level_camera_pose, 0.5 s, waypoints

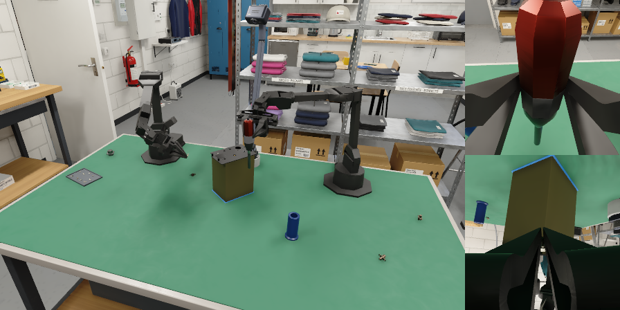R -195 575 1128, 84 54 -7, -1 15 99, 2. L 59 418 974, -36 38 -85, -92 2 40, 33. Camera 1507, 0 45 89, 100 0 0
R451644532584554493499515599002 L515604493464538415408502540033

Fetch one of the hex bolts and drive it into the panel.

R474635533593535488512503599000 L499596514444536425420500560028
